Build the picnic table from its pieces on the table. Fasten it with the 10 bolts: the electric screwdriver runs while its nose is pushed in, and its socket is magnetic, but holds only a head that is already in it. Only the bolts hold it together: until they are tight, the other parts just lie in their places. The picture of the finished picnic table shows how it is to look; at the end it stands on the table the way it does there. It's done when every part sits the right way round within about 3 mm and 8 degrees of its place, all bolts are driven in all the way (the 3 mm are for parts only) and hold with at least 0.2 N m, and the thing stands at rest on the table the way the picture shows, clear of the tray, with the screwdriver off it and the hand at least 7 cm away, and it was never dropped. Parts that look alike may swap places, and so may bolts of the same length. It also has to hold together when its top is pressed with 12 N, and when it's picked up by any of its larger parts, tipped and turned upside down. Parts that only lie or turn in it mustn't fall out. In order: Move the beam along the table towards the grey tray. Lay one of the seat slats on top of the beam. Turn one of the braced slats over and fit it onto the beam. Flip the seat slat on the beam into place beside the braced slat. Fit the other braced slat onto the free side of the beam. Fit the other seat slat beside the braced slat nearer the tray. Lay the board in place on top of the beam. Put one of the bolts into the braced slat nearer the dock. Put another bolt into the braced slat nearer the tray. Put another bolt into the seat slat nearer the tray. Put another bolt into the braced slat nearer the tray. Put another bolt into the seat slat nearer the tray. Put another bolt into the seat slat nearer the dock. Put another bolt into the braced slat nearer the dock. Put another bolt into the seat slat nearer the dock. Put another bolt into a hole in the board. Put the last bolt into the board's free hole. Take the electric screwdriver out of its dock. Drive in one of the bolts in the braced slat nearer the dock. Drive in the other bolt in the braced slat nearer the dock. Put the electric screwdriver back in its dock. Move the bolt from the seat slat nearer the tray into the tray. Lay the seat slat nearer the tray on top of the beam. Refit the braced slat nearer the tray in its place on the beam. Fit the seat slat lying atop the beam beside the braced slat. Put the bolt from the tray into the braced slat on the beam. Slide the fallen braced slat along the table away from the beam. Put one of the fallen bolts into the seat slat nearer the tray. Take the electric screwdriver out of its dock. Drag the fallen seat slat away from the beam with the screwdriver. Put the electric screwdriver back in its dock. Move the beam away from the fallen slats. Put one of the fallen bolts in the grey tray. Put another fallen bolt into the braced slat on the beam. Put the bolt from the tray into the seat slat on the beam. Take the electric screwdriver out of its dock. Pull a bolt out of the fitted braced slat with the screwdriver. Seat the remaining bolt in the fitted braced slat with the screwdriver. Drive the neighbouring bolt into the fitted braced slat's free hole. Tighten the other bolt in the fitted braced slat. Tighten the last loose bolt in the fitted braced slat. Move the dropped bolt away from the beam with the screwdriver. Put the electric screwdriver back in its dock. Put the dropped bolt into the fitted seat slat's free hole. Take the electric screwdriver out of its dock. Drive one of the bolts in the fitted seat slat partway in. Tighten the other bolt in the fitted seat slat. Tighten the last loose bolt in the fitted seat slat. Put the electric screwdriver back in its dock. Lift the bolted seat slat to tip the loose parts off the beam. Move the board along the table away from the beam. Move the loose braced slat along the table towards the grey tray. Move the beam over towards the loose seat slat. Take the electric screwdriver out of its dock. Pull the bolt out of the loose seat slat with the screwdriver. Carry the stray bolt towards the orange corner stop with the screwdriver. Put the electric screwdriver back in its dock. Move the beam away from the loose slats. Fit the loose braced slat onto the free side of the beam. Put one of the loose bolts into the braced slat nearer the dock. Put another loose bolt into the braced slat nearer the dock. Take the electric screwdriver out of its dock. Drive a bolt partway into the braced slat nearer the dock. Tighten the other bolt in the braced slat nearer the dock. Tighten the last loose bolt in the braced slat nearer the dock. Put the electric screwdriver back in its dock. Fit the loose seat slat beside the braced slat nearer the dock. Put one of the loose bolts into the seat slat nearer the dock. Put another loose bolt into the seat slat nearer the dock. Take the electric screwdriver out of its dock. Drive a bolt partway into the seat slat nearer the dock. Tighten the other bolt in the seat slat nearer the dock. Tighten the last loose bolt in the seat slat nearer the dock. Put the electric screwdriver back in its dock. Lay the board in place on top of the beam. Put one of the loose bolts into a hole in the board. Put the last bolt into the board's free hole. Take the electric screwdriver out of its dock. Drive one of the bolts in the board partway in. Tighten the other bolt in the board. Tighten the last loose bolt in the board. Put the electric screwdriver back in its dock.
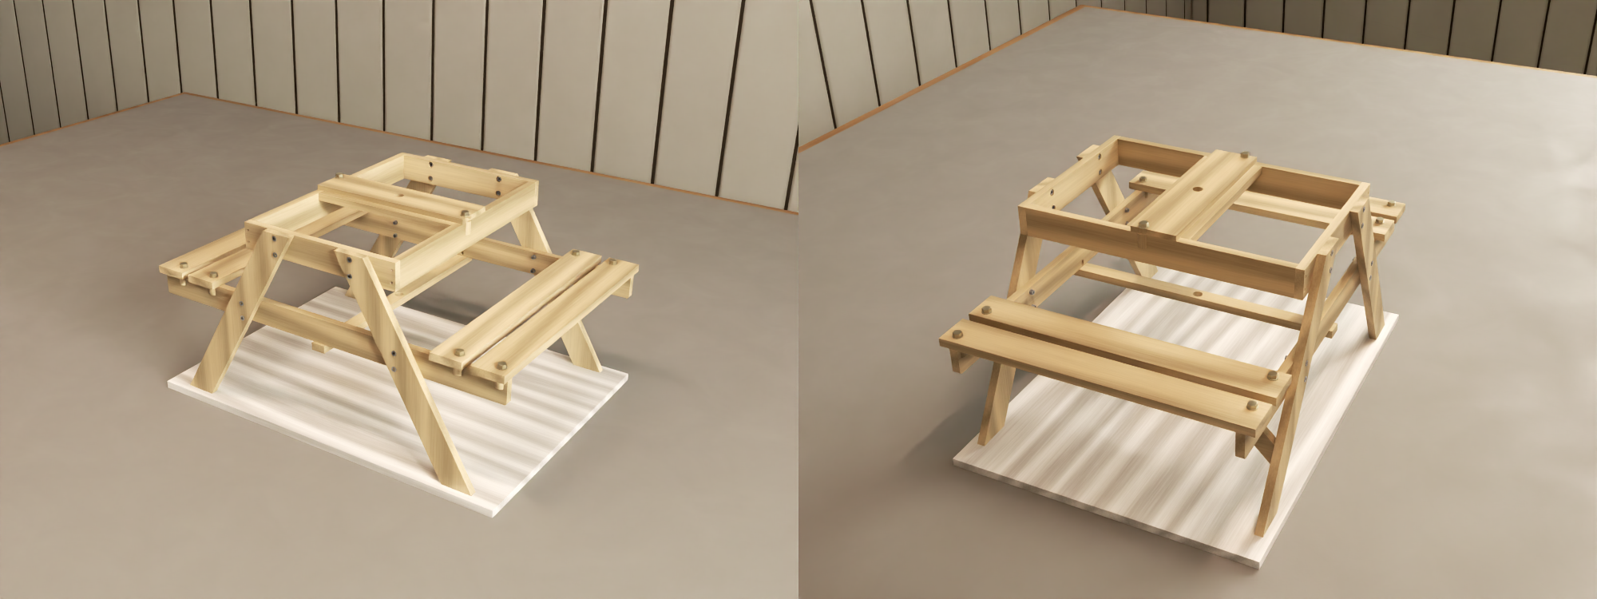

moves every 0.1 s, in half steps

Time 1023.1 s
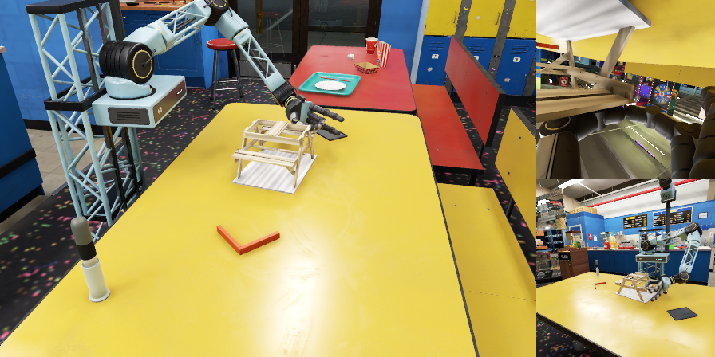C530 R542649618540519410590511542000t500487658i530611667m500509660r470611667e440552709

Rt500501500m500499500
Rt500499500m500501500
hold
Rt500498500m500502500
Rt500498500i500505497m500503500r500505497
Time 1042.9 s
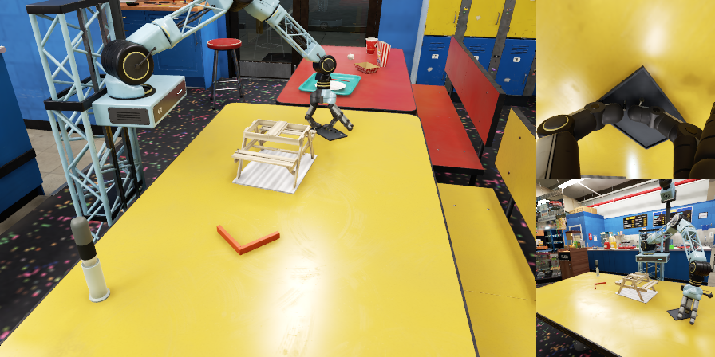C530 R558677683500598483597496476005t500485658i530625657m500513660r470625657e470535678

R499506497
hold
hold
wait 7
Rt500502500m500498500
Rt500505500m500495500
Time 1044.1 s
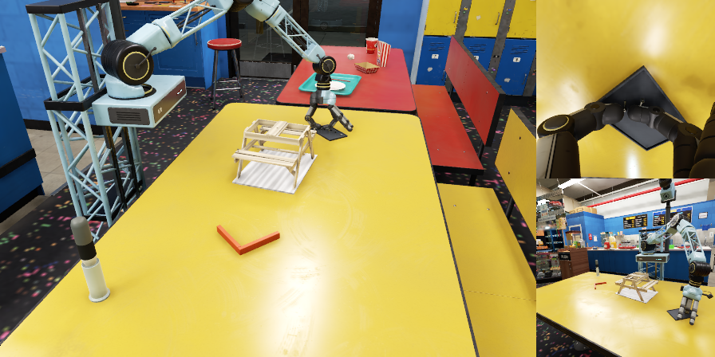C530 R558677683500599483597496476003t500486658i530625657m500512660r470625657e470536678

hold
Rt500504500m500495500
R498498499t500499499i500499501m500499499r500499501
R498496499t500499499i500498501r500498501
R500492500i500498502r500498502
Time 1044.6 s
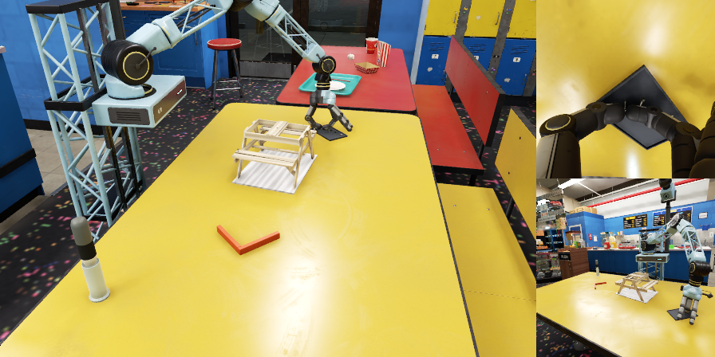C530 R558677683500599483597496476000t500487658i530624658m500510660r470624658e470535678

R500484500t500501499
R500478500i500497502r500497502
R500478500i500498501r500498501e492490502
R501482498i500499501r500499501
Ri500499501r500499501
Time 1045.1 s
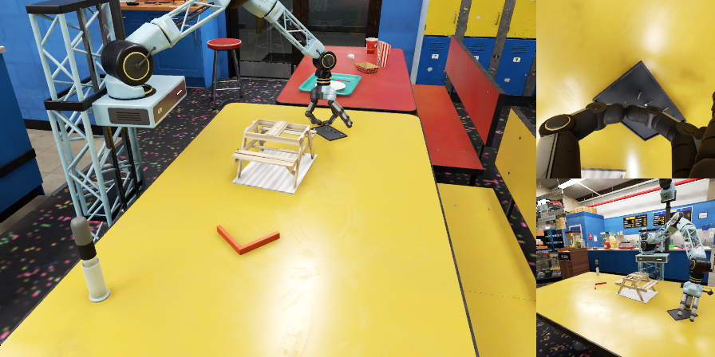C530 R558672683500599483597496476000t500487658i530622660m500510660r470622660e468533677

hold
Ri500499501r500499501
Ri500499500r500499500
hold
hold
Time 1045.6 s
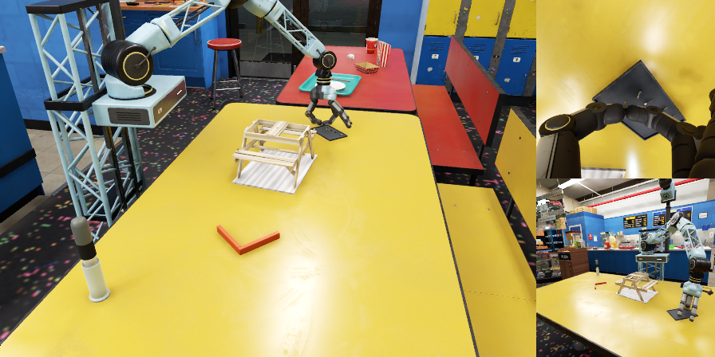C530 R558672683500599483597496476000t500487658i530618662m500510660r470618662e468533677

Rm500499500
Ri500501500r500501500
hold
hold
hold
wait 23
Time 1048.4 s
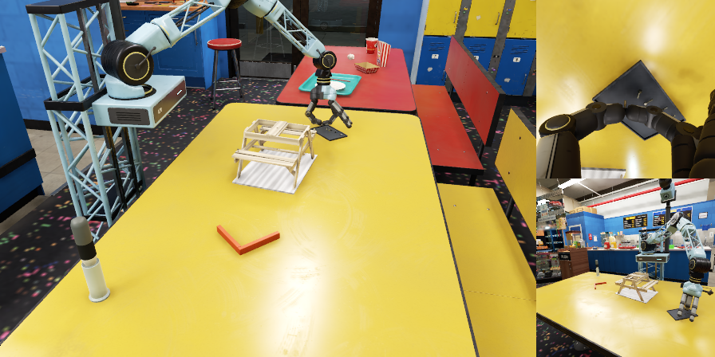C530 R558672683500599483597496476000t500487658i530619662m500510660r470619662e468533677

R498496499m500498499
R497488496t500502499i500498501r500498501
R496476491500496496500i500497502m500497499r500497502
R491456479500488491500i500496503r500496503
R487436466500480487500i500494504r500494504
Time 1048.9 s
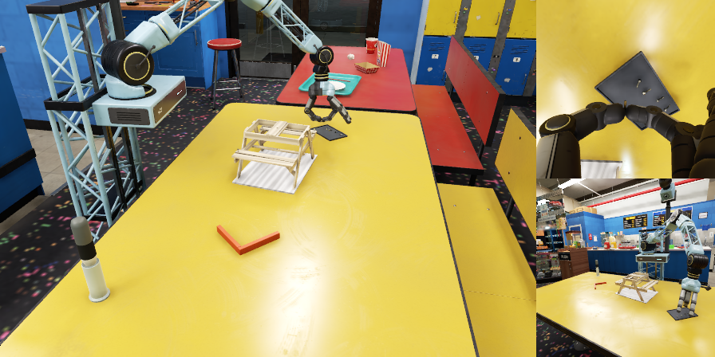C530 R557667681504598483598492480000t500487658i530617664m500510660r470617664e465526677

R485422451500474479500
R484420441499470477500i500496503r500496503
R482418436500468475500
R482422432500466475500
R481430426499462472500
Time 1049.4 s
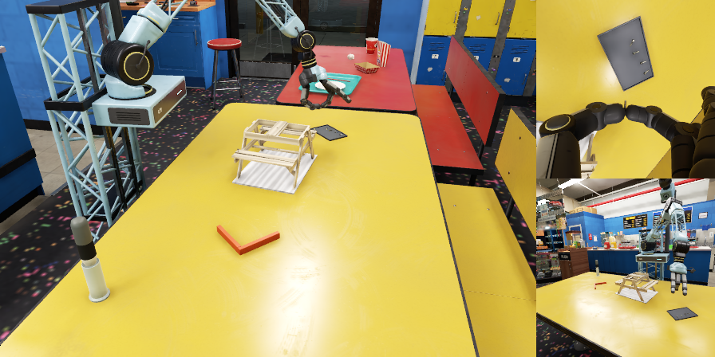C530 R553644663533594490594469512000t500487658i530611668m500510660r470611668e451499665

R479442425498460470500
R477456429500464470500i500499500r500499500
R477468438500468475500
R477472440499468477500
R479476441500468475500e498462406
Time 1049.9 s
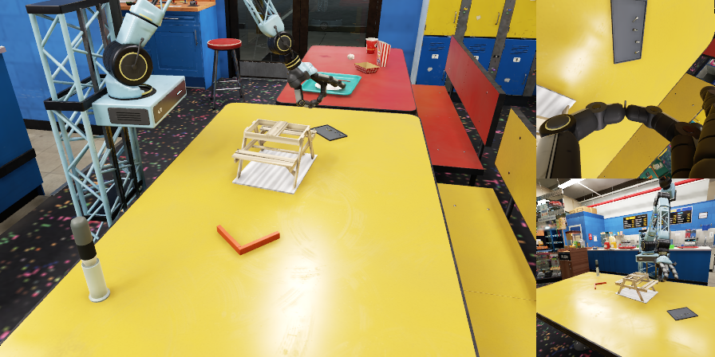C530 R547633646557582504574447541000t500487658i530610668m500510660r470610668e443481641

R479478441502468476500e502470412
R480480444502468476500
R477480440503464474500
R473480436501462473500
R469482431502460471500
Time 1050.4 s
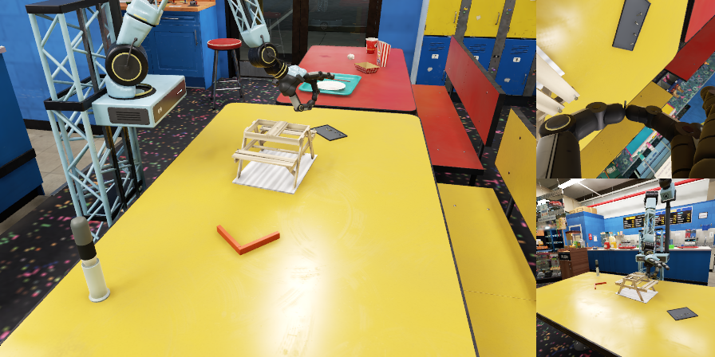C530 R542627632570568523546433559000t500487658i530610668m500510660r470610668e444476619

R465484429504456468500e531510426
R463486426503454465500
R456486425501452464500
R450486423502448462500
R447488422503446461500
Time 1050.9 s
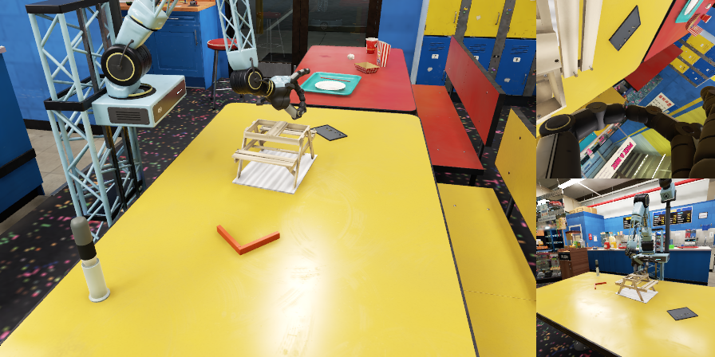C530 R529621612570542558488427567000t500487658i530610668m500510660r470610668e453481599

R446490419503446461500
R442492421502444458500
R436496425502442458500
R434502428501444460500
R431504434501444460500
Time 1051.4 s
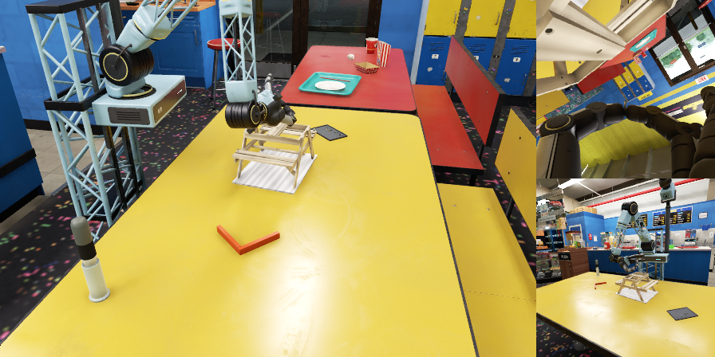C530 R511618593544519588432443546000t500487658i530610668m500510660r470610668e465495574

R429508437501442460500
R427514438501442460500
R425520442501444460500
R423524445501446460500
R427536450500448462500
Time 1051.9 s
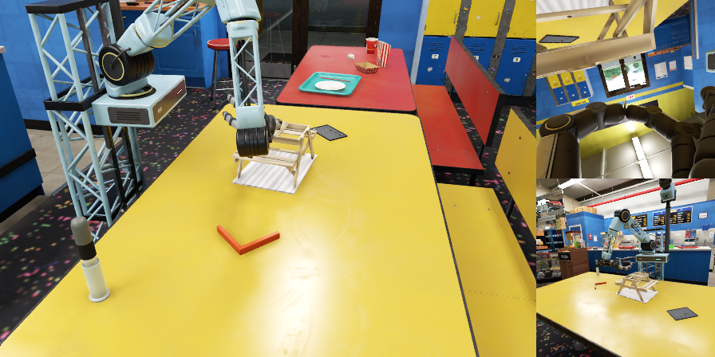C530 R489622578500510600403476503000t500487658i530610668m500510660r470610668e470509557

R433548455500450466500
R438560462499454468500e526552477
R441570466498456470500
R448574470498462474500
R459572476498470478500
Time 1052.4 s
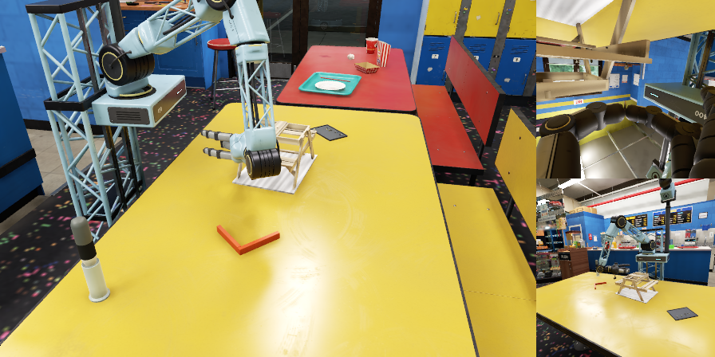C530 R472638569467513593406503466000t500487658i530610668m500510660r470610668e475522549

R472562485497478485500
R486548492496486491500m500497498
R496532495
R499518497
R501510498
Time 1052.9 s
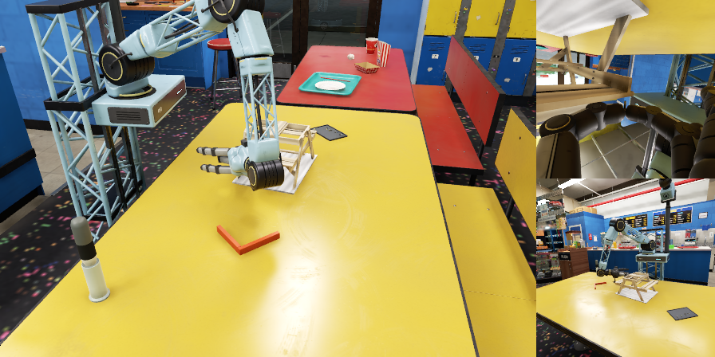C530 R469647567460517590409508458000t500487658i530610668m500509660r470610668e478529547

R500504500
hold
R500500500
hold
hold
hold
hold
Rm500498499
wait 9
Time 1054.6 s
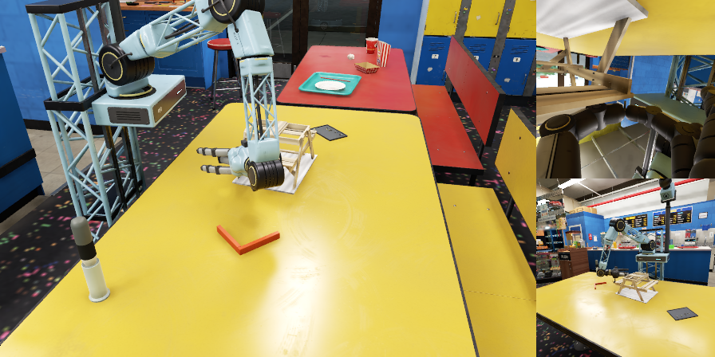C530 R469648567460517590409508458000t500487658i530610668m500509660r470610668e478529547

R502504501
R502506501
R502506501
hold
hold
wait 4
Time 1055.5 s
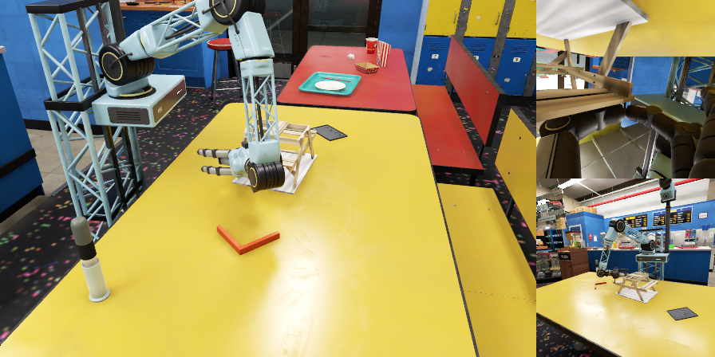C530 R469649567460517590409508458000t500487658i530610668m500509660r470610668e478530546

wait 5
R499502502
R499504502
R499504502
hold
R499502502
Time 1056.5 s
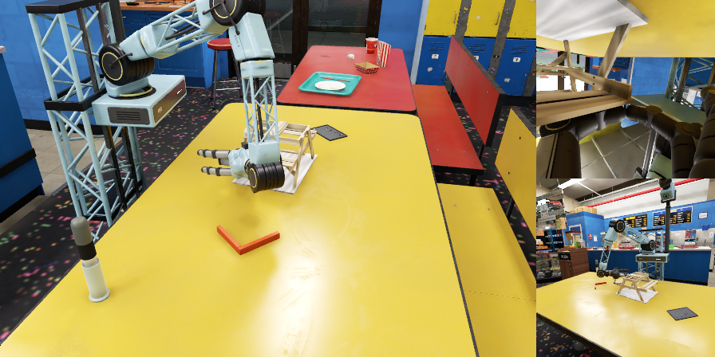C530 R469649567460517590409508458000t500487658i530610668m500509660r470610668e479531546

hold
R500500500
hold
hold
hold
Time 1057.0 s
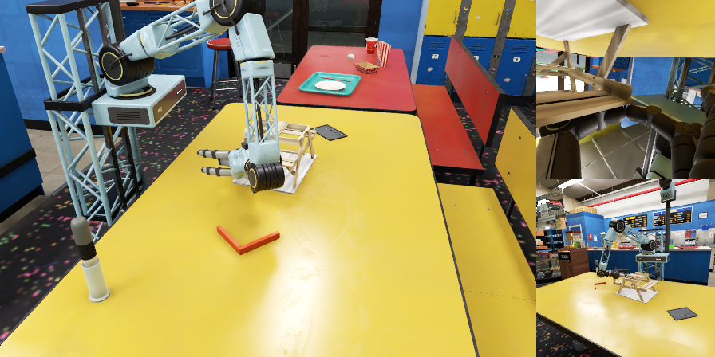C530 R469650567460517590409508458000t500487658i530610668m500509660r470610668e479531546

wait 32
R500498500
R500494500
R500490500
R500488500
R503482506496502498500
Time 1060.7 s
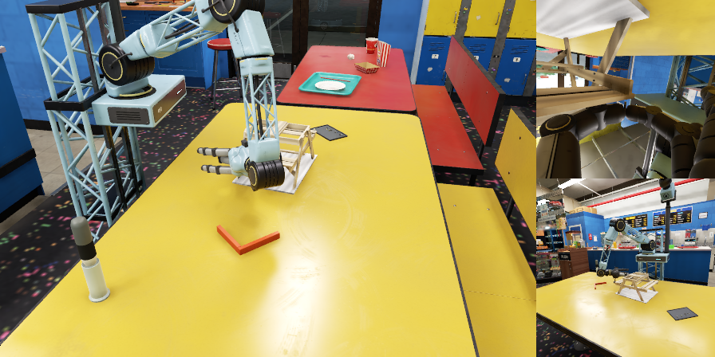C530 R469647568460517590409508458000t500487658i530610668m500509660r470610668e478529547

R510470515493504496500
R522458527486508492500
R535450541479514489500
R543448550474520486500
R548450555472524485500
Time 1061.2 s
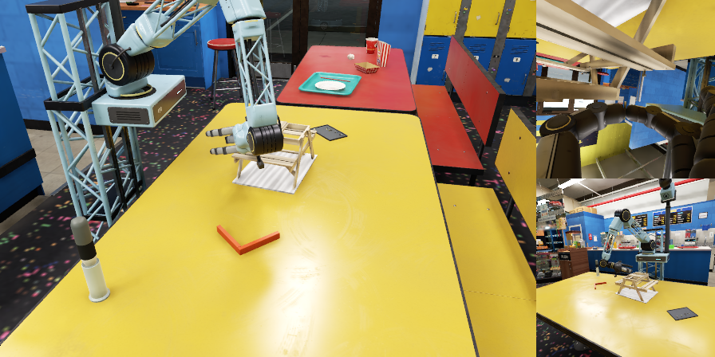C530 R478636578474537589406510468000t500487658i530610668m500509660r470610668e471509558

R549452558472526485500
R553454562471530487500
R555454566471534487500
R561458569473538488500
R562462572475540491500
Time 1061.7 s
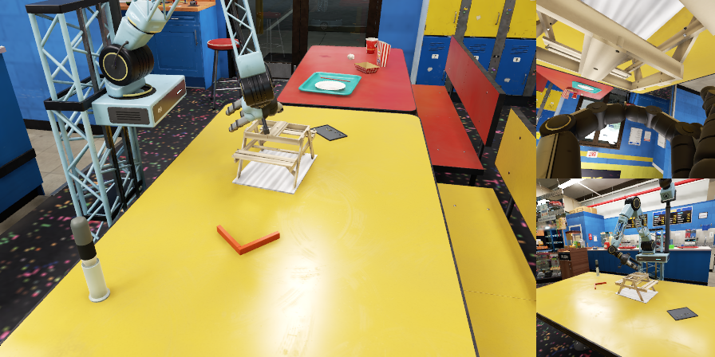C530 R492626593502558581402516491000t500488658i530610668m500509660r470610668e453484578

R563468572476544494500
R564474575478548495500
R566484576481550497500
R566496576485552499500
R564506575487552502500
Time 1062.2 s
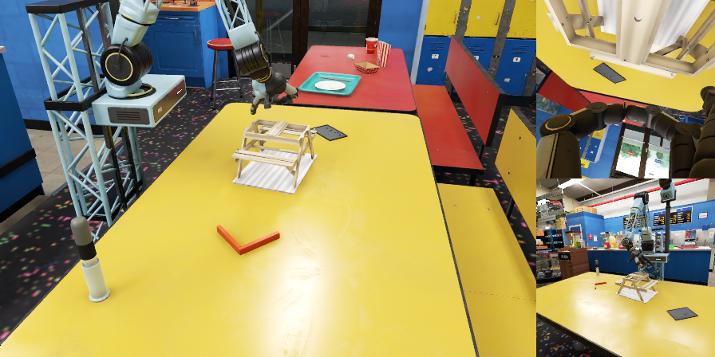C530 R511621613535571561407520530000t500488657i530610668m500509660r470610668e436470596

R563512572490552506500
R562522570492552507500m500498499
R561530569494550508500
R561536569496548512500
R565542569497548514500
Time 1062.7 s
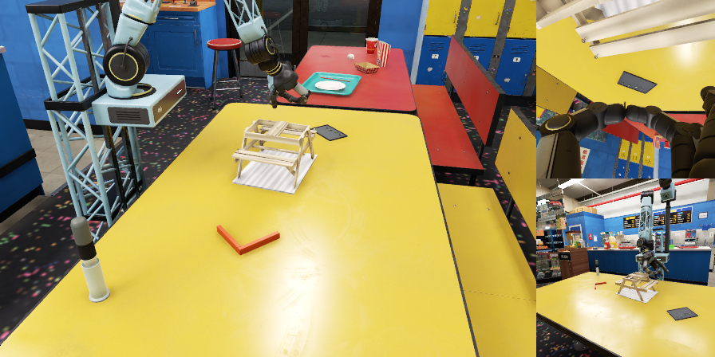C530 R527627631551578536429516568000t500488658i530610668m500509660r470610668e438471610

R562550572498548517500
R559554572499546520500
R558556570500544521500
R559560568502542522500
R556564564501540523500
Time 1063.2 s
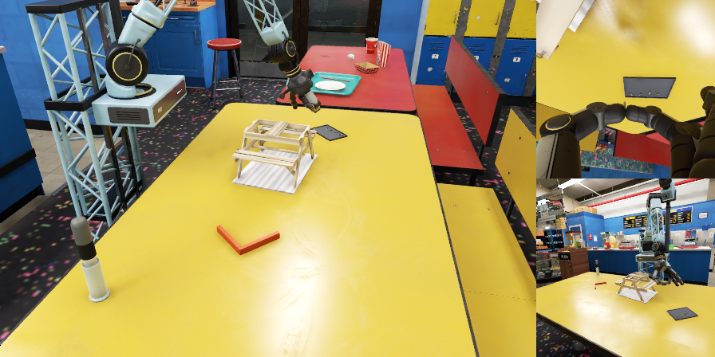C530 R543642649546587515461505592000t500488657i530610668m500509660r470610668e453482626

R554564561501538523500
R554564556502536526500
R554568556504534527500
R552568551504530527500
R544566544503526524500
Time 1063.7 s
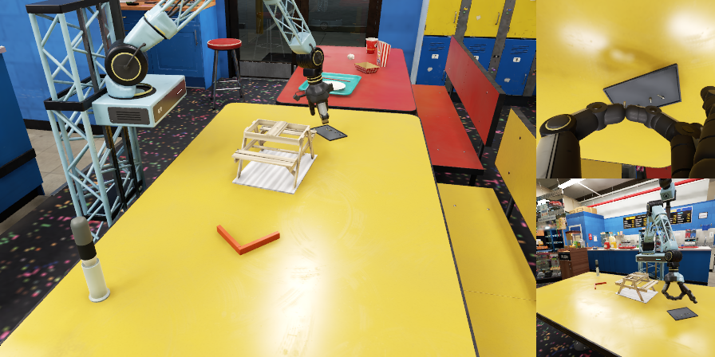C530 R557660664526597504493498600000t500488657i530610668m500509660r470610668e474503628

R533558531502518517500
R523548521503512511500
R512532511502506505500
R504518502
R500506500
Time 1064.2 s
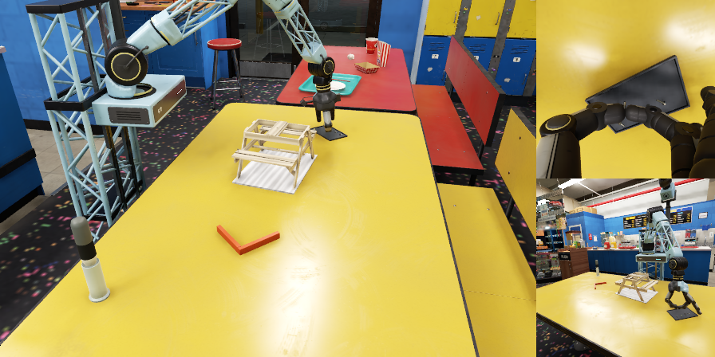C530 R562672669516599503504497600000t500488657i530610668m500509660r470610668e484517630

R498500499501500498500
R500500500
R500500500
hold
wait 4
R500504500i500501500r500501500
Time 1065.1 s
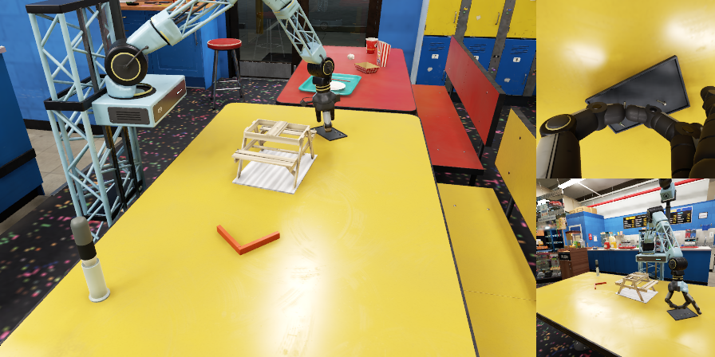C530 R562672669517599503504496600000t500488657i530610668m500509660r470610668e484517630

R501510498t500501500i500502499m500499500r500502499
R501516498i500503498r500503498
R498520499i500504498r500504498
R498518499i500504497r500504497
R500512500
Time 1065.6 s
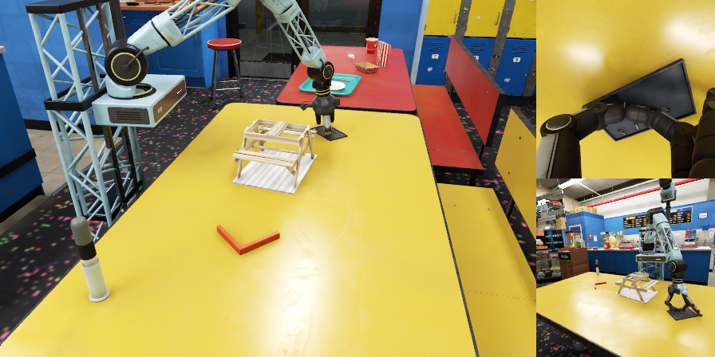C530 R562676669517599503504496600000t500488658i530615665m500509660r470615665e485520630

R500506500i500498501r500502498
Rt500499500i500497502m500501500r500503498
Ri500501499r500503498
Rr500504497
Rt500498500m500502500
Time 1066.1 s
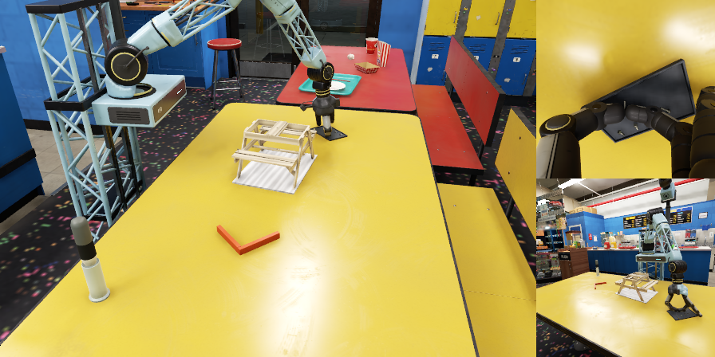C530 R562677669516599504504496600000t500487658i530612668m500510660r470616665e486520630

Rt500498500m500502500r500502498
Ri500502498m500502500
Ri500503497
Ri500503497
Ri500503497r500503498
R500496500i500503496
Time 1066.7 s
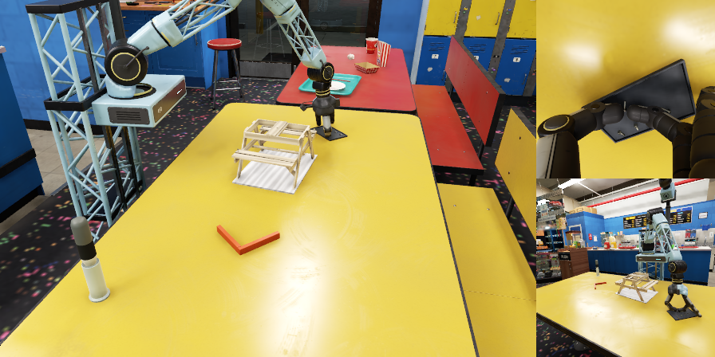C530 R562677669516599504504496600003t500485658i530612667m500512660r470612667e486520630

R502488501i500503496
R507476499i500504495r500503497
R512468499i500501498m500501500r500504496
R512470499i500509492r500505496
R512480499i500510492r500510491
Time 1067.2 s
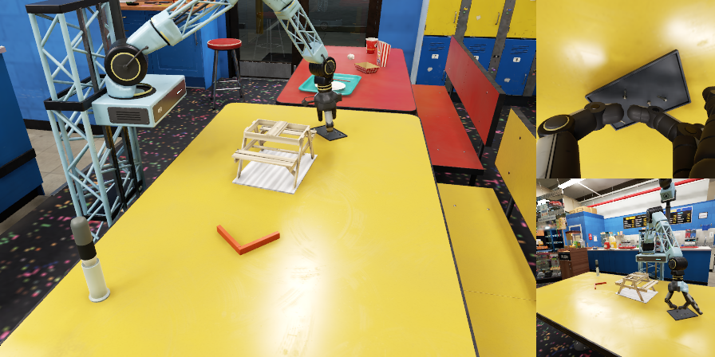C530 R564671669517599503504496600004t500485658i530613665m500512660r470614666e484517629

R509490500i500508494r500509492
R504496500i500505496r500508493
Ri500504497r500508493
Rr500505496
Rr500502498
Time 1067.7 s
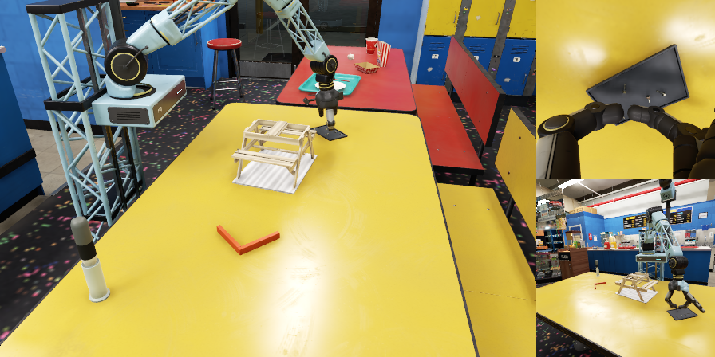C530 R565669669517599503504496600004t500485658i530624658m500513660r470624658e484517629

hold
Rr500501499
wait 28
R501498498
R499496497
R498494499
R496496500500502500500
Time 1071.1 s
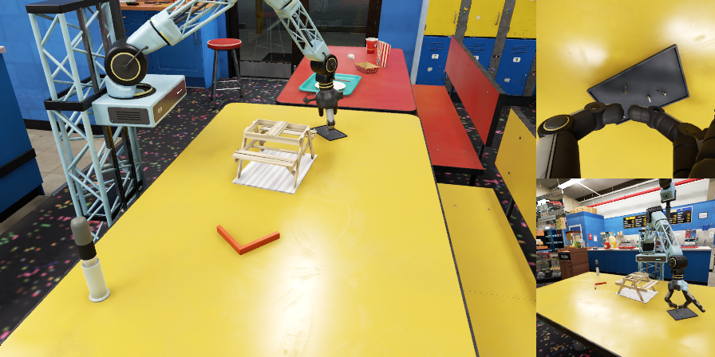C530 R565669669517599503504496600004t500485658i530625657m500513660r470625657e484517628

hold
R498500499
R498502499
R498506499
R498506499
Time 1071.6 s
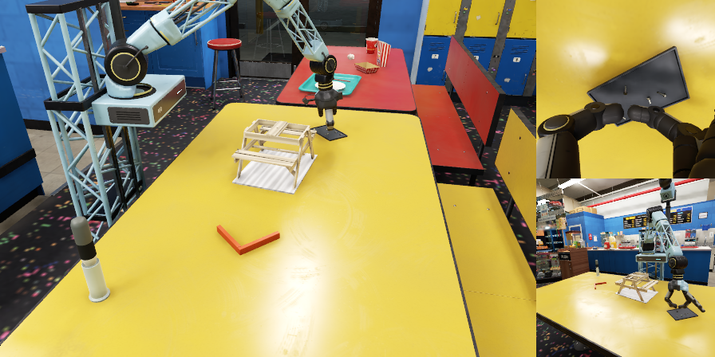C530 R564670669517599503505496600004t500485658i530625657m500513660r470625657e484517629

hold
hold
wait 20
R497504501
R495512502
R492522502
